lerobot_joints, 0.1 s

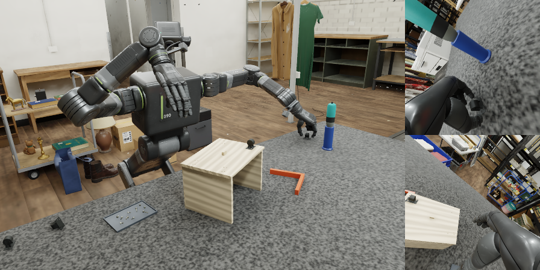R joints 114 45 -57 110 -101 110 -122, 473 -193 340, 0 0 -100, 100 0 0, 96, tips 15 -12 123, 21 106 124, 4 106 125, -13 107 122, -28 104 102. L joints 96 103 -101 113 45 -61 48, 370 598 23, -14 25 -96, -88 -47 1, 24, tips 15 -20 124, 15 -74 126, 6 -44 74, -10 -40 66, -21 -39 59. Torso joints 177. Base. Camera 1287 -656 600, -77 52 -35, 57 82 -4
{"right_j1.pos": 113.6, "right_j2.pos": 44.8, "right_j3.pos": -57.3, "right_j4.pos": 109.6, "right_j5.pos": -100.7, "right_j6.pos": 110.0, "right_j7.pos": -121.7, "right_grip.pos": 100, "right_thumb_x.pos": 15.0, "right_thumb_y.pos": -12.0, "right_thumb_z.pos": 123.1, "right_index_x.pos": 21.1, "right_index_y.pos": 105.6, "right_index_z.pos": 124.2, "right_middle_x.pos": 4.0, "right_middle_y.pos": 106.2, "right_middle_z.pos": 125.3, "right_ring_x.pos": -12.5, "right_ring_y.pos": 106.7, "right_ring_z.pos": 121.6, "right_little_x.pos": -28.1, "right_little_y.pos": 104.4, "right_little_z.pos": 102.2, "left_j1.pos": 96.3, "left_j2.pos": 102.8, "left_j3.pos": -100.7, "left_j4.pos": 113.3, "left_j5.pos": 45.3, "left_j6.pos": -60.8, "left_j7.pos": 48.1, "left_grip.pos": 25, "left_thumb_x.pos": 14.8, "left_thumb_y.pos": -19.6, "left_thumb_z.pos": 124.4, "left_index_x.pos": 15.0, "left_index_y.pos": -74.3, "left_index_z.pos": 125.5, "left_middle_x.pos": 6.2, "left_middle_y.pos": -43.7, "left_middle_z.pos": 74.3, "left_ring_x.pos": -9.8, "left_ring_y.pos": -40.1, "left_ring_z.pos": 65.9, "left_little_x.pos": -21.0, "left_little_y.pos": -38.9, "left_little_z.pos": 59.2, "t1.pos": 176.6, "forward.pos": 0.0, "left.pos": 0.0, "turn_left.pos": 0.0}

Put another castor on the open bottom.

{"right_j1.pos": 113.3, "right_j2.pos": 44.9, "right_j3.pos": -57.4, "right_j4.pos": 109.7, "right_j5.pos": -100.9, "right_j6.pos": 109.8, "right_j7.pos": -121.7, "right_grip.pos": 100, "right_thumb_x.pos": 14.9, "right_thumb_y.pos": -11.9, "right_thumb_z.pos": 123.1, "right_index_x.pos": 21.1, "right_index_y.pos": 105.6, "right_index_z.pos": 124.3, "right_middle_x.pos": 3.9, "right_middle_y.pos": 106.2, "right_middle_z.pos": 125.3, "right_ring_x.pos": -12.6, "right_ring_y.pos": 106.7, "right_ring_z.pos": 121.6, "right_little_x.pos": -28.2, "right_little_y.pos": 104.3, "right_little_z.pos": 102.2, "left_j1.pos": 101.3, "left_j2.pos": 107.4, "left_j3.pos": -103.5, "left_j4.pos": 108.9, "left_j5.pos": 59.0, "left_j6.pos": -50.1, "left_j7.pos": 40.4, "left_grip.pos": 28, "left_thumb_x.pos": 14.8, "left_thumb_y.pos": -18.4, "left_thumb_z.pos": 124.3, "left_index_x.pos": 14.8, "left_index_y.pos": -74.2, "left_index_z.pos": 125.5, "left_middle_x.pos": 6.2, "left_middle_y.pos": -43.5, "left_middle_z.pos": 74.1, "left_ring_x.pos": -9.8, "left_ring_y.pos": -40.2, "left_ring_z.pos": 66.0, "left_little_x.pos": -21.1, "left_little_y.pos": -38.8, "left_little_z.pos": 58.6, "t1.pos": 178.1, "forward.pos": 0.0, "left.pos": 0.0, "turn_left.pos": 0.0}
